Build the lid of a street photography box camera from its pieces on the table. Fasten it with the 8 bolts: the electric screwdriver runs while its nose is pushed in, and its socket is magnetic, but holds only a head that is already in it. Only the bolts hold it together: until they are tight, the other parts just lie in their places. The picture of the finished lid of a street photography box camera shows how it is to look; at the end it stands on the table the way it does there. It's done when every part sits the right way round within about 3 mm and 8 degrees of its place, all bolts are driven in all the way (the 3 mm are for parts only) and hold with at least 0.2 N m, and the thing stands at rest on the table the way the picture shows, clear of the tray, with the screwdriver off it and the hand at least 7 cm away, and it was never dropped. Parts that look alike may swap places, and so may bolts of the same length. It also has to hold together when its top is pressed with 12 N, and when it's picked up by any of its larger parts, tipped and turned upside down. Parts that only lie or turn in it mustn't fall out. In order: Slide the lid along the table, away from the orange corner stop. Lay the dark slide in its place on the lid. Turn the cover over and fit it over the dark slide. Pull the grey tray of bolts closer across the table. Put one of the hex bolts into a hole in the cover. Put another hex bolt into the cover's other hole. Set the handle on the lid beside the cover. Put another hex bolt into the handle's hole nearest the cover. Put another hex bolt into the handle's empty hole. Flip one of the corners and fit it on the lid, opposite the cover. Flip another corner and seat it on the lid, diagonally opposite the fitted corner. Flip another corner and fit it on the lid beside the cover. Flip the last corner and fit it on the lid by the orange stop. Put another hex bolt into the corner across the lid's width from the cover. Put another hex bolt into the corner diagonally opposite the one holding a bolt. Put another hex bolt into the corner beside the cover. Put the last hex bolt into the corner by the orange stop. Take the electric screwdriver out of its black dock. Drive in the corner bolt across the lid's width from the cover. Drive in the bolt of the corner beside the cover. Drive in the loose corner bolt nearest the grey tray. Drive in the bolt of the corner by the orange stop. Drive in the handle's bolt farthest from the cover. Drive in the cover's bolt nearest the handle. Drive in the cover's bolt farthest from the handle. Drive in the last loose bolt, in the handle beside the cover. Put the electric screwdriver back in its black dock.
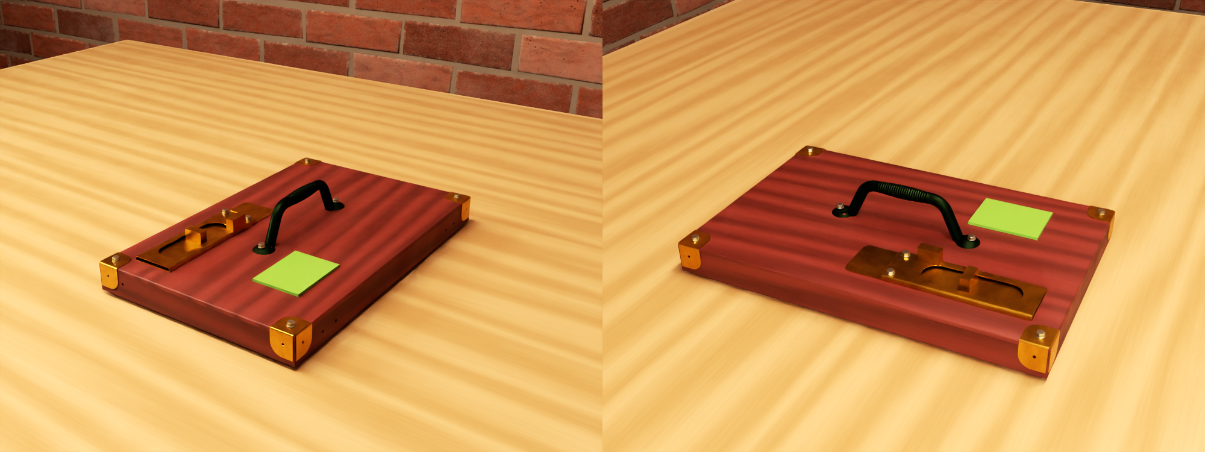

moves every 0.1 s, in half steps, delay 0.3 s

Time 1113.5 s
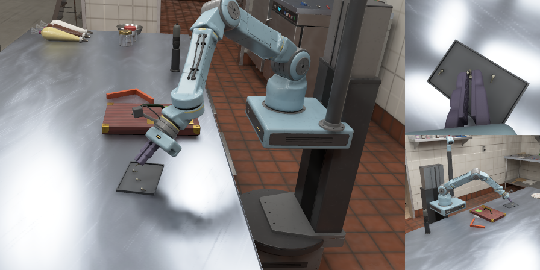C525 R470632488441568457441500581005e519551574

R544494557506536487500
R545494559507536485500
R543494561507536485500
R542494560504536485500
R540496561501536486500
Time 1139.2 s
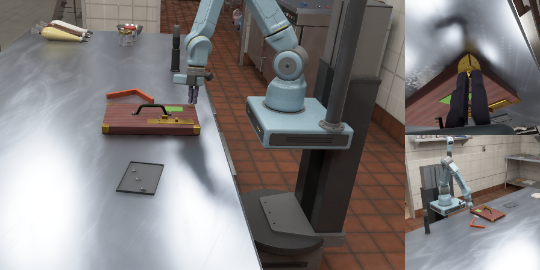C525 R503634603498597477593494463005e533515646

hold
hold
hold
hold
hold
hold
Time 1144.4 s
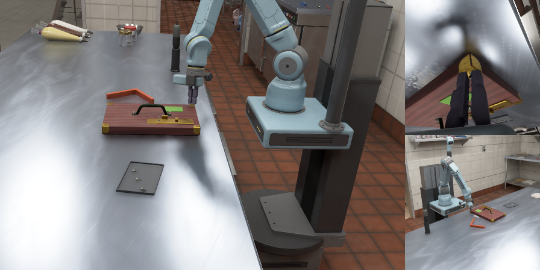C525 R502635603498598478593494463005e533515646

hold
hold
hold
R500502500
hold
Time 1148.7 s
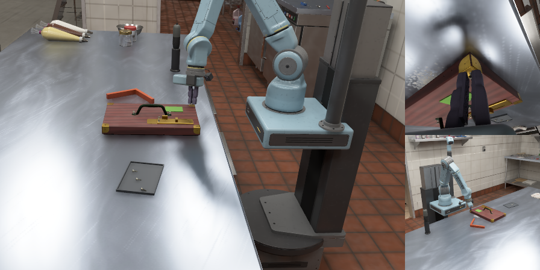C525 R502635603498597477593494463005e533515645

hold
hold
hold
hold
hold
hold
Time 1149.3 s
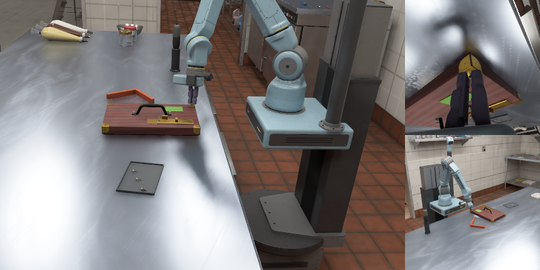C525 R502635603498597477593494463005e533515645

hold
hold
hold
hold
hold
hold
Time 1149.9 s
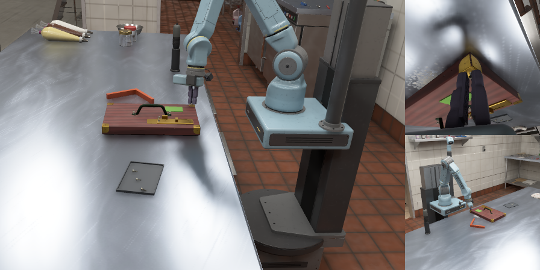C525 R502635603498597477593494463005e533515645

hold
hold
hold
hold
hold
hold
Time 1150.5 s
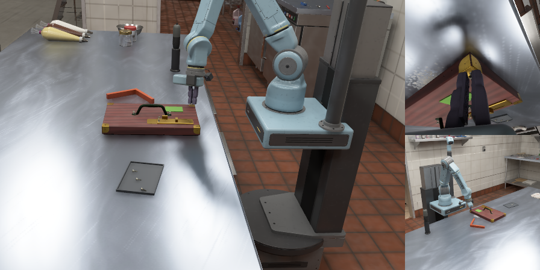C525 R502635603498597477593494463005e533515645

hold
hold
hold
hold
hold
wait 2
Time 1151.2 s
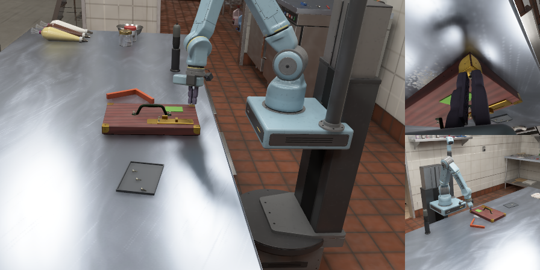C525 R502635603498597477593494463005e533515645

hold
hold
hold
hold
hold
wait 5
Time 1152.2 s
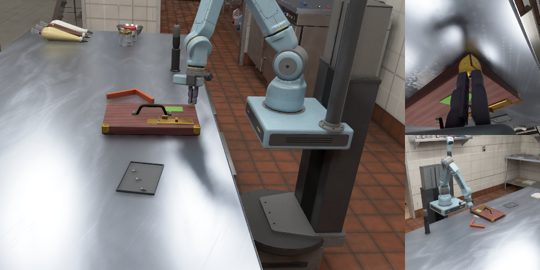C525 R502635603498597477593494463005e533515645

hold
hold
hold
hold
hold
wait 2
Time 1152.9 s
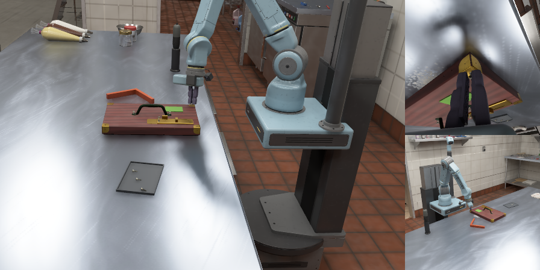C525 R502635603498597477593494463005e533515645

hold
hold
hold
hold
hold
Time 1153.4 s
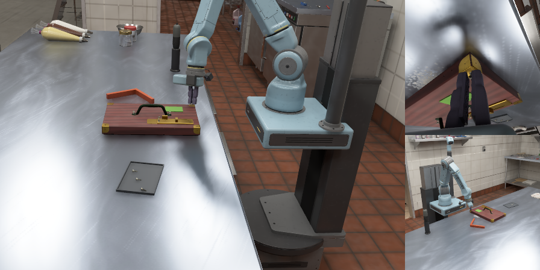C525 R502635603498597477593494463005e533515645

hold
hold
hold
hold
hold
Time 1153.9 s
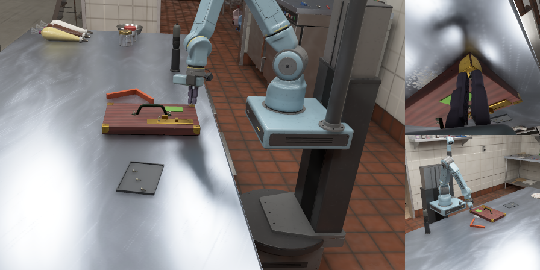C525 R502635603498597477593494463005e533515645

hold
hold
hold
hold
hold
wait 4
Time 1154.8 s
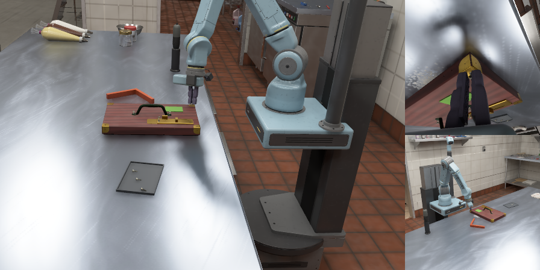C525 R502635603498597477593494463005e533515645

hold
hold
hold
hold
hold
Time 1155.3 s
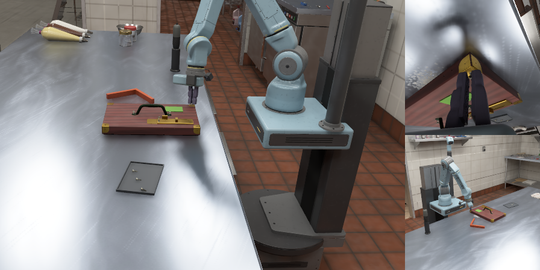C525 R502635603498597477593494463005e533515645

hold
hold
hold
hold
hold
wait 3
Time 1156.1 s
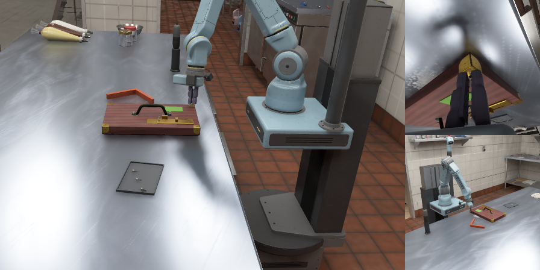C525 R502635603498597477593494463005e533515645

hold
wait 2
R500500500500500500514
R500500500500500500508
hold
hold
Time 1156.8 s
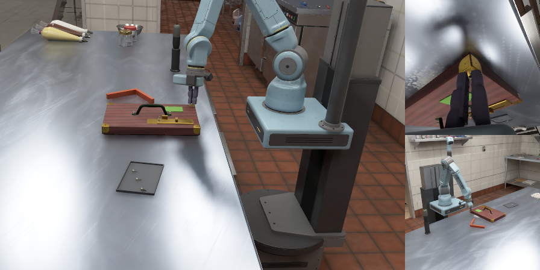C525 R502635603498597477593494463005e533515645

R501500498
R503500497
R504498498
R503494500
R501490498
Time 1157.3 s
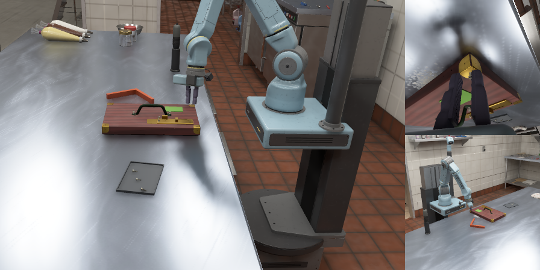C525 R503635603498597477593494463014e533515645

R500488500
R502490501
hold
hold
hold
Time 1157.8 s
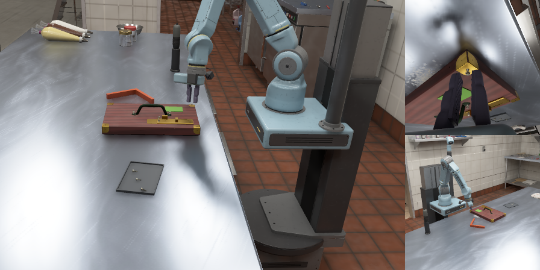C525 R503633602498597477593494463014e535514645

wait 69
R500494500
R500480500
R498466490500504500500
R489466466500514500500
R479474437500524500500
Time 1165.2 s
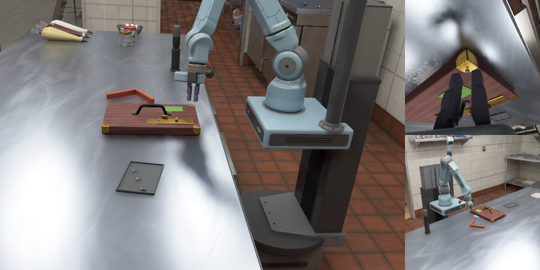C525 R503631602498597477593494463014e536513645

R470486414502528501500
R469494402500526503504
R468500397500526503500
R467502398502526501500
R465502400502524501500
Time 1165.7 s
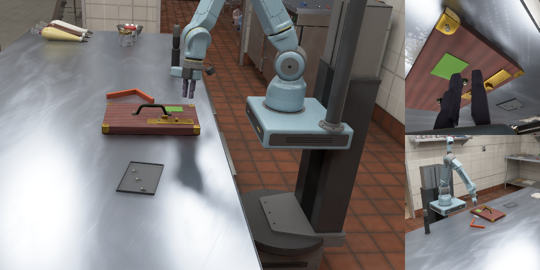C525 R498624587493597479585494447014e539510636

R464502401502524501500
R466502403502522501500
R467504401502522501500
R466508403500522503503
R464510401500522503503
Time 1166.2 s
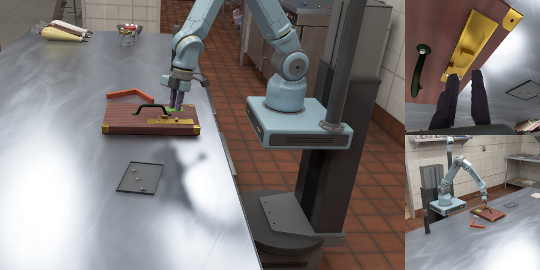C525 R489625560488598482570496429018e534515612

R467510401502524501497
R470510404502524501500
R470510406502522501500e487554430
R468512407500522500500
R467514404500524500500
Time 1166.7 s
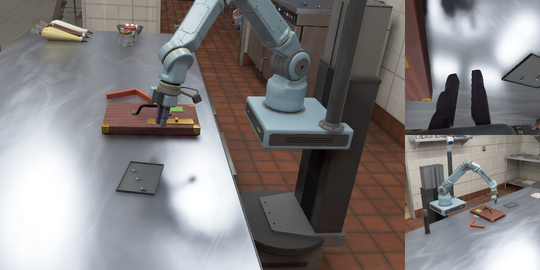C525 R479627532483598487553497415015e530526590

R469512402502524501500
R469512411502524501500
R471514422500522503500
R476516434500520503500
R481520444500518500500
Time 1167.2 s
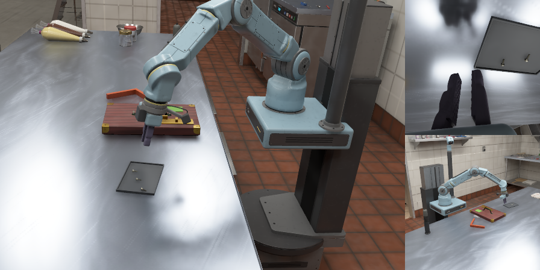C525 R471630506481598492533499405015e528544570

R482520452500518500500
R490526468500512500500
R496530486
R498520499499502502500
R500508500
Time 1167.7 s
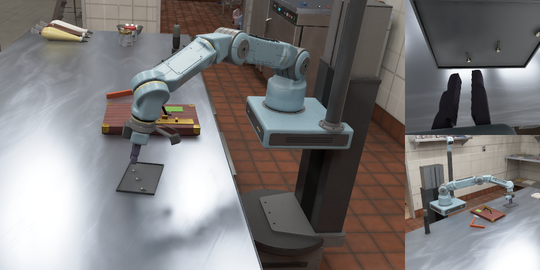C525 R465636491480598497515500401015e527569555

hold
hold
hold
hold
hold
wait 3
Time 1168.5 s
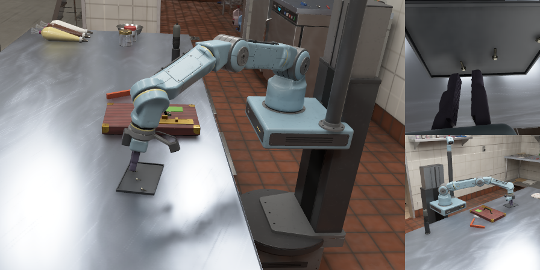C525 R465639490479598497514500401015e526574554

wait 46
R500500500500500500496
R500504503
R502506507
R502508507
R502510504
R500512503
R500510503
R500506500
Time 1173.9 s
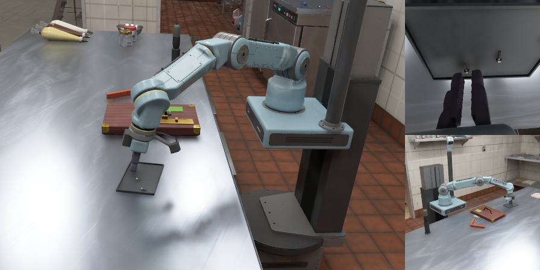C525 R465640491479598497514500401011e526572554

hold
hold
hold
hold
hold
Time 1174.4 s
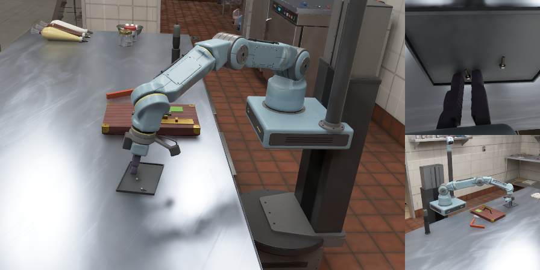C525 R465642491479598497514499401012e526573554

hold
hold
hold
hold
R501502498
R501504498
R500500500
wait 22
R500500500500500500488
hold
hold
hold
hold
hold
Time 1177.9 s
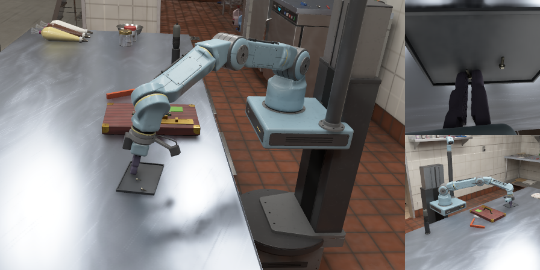C525 R465642491479598497514500401006e526573554

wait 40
R502488501
R502474501
R500462503500508500500
R498458509501516498500
R498464519501524498500
R499474530500532500500
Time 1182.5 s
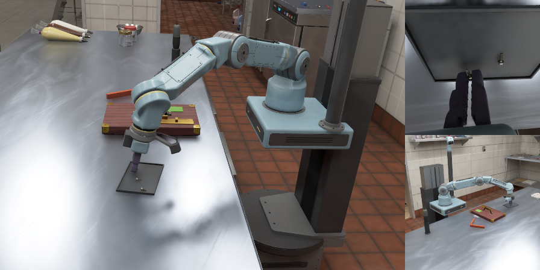C525 R465640491479598497514499401006e527571554

R499484536500536500500
R500488538500538500500
R500494538500536500500
R499496536500530500500
R500498526500524500500
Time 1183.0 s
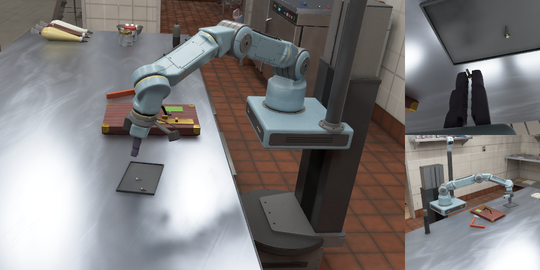C525 R465631497479598502489499401006e528564556

R499500517501518498500
R499500507
R497500503500502500500
hold
hold
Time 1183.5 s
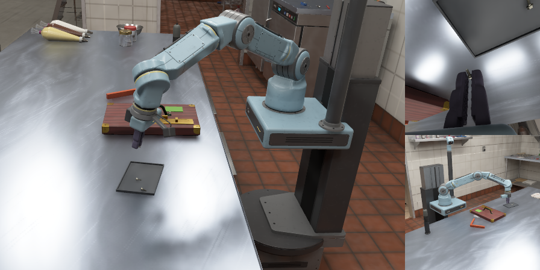C525 R465630505481598507463500407006e529558558

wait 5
B500503500
B500514500
B500530500
B500543500
B501548500
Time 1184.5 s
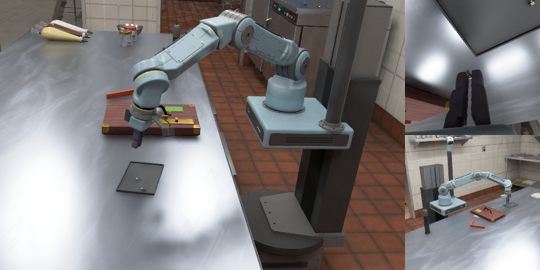C525 R465630505481598507462500407006e529558558

B501545501
B500535501
B500520500
hold
hold
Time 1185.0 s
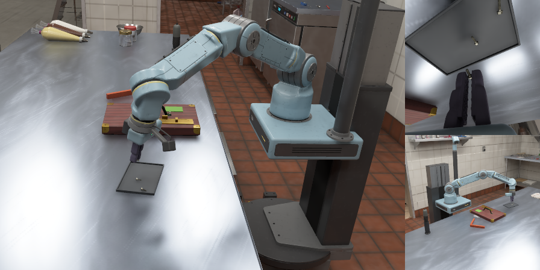C525 R467630484481598508462500407006e531558537

hold
hold
hold
hold
hold
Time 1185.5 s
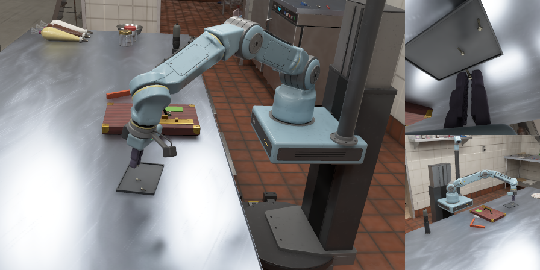C525 R468630479481598507462500407006e532558532

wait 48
R499500504500504500500
R500500513500510500500
R500502523500520500500
R499504530500528500500
R498510534500532500500
R498512537500534500500
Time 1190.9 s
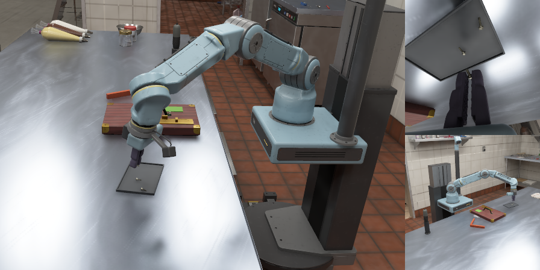C525 R468630480481598508459500409006e532557532

R498516534501534498500
R499518530501532498500
R500524526500530500500
R500526518500526500500
R500530510500516500500
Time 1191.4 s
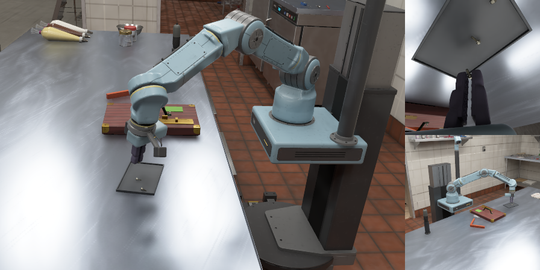C525 R467633489485598513434500425006e532555533

R499530504
R502520501
hold
hold
hold
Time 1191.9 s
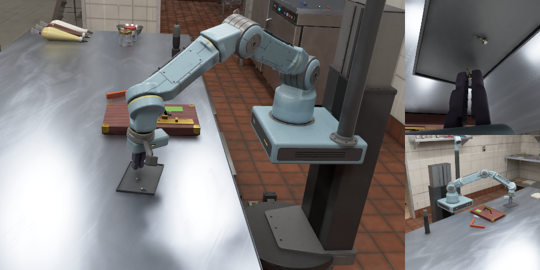C525 R467640494488598516421500439006e531557533

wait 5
R500502500
R499508502
R499510502
R500506500
hold
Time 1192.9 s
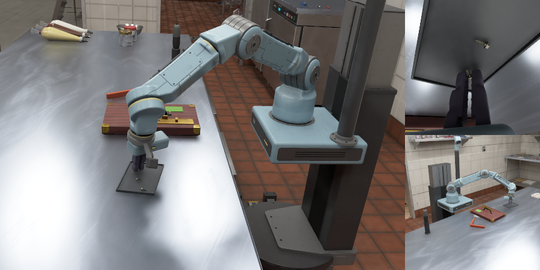C525 R467642494487598516421500439006e531558533

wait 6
R500504500
R498506499
R500500500
R500500500
hold
hold
hold
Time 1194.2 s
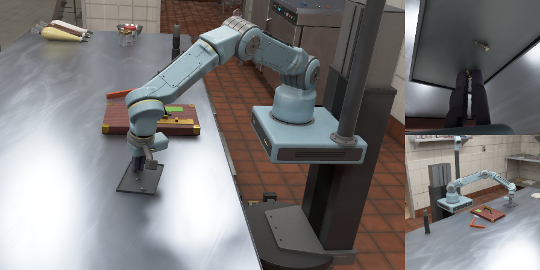C525 R467642494487598516421500439006e531558532

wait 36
R500500500500500500514
R500500500500500500505
hold
hold
R498500499
hold
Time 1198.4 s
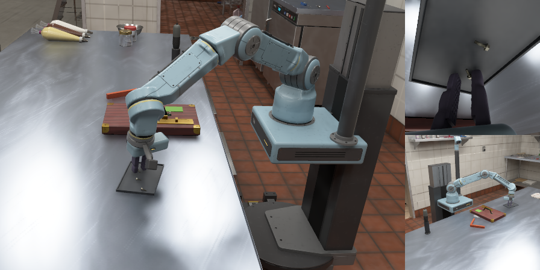C525 R467642494487598516421500439010e531558532

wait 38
R500498500
R500494500
R500488500497500497500
R500490500494500495500
R500494500489500491500
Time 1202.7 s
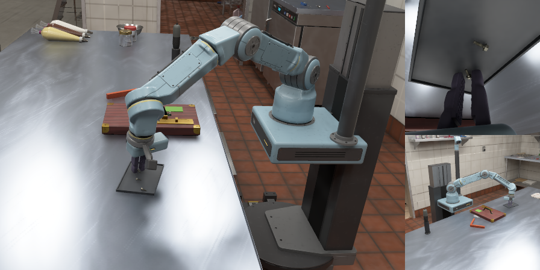C525 R467642494487598516421500439011e531558532

R498498499484500487500
R497498500480500486504
R500498500477500484500
R501498498475500480500
R498498499472500477500
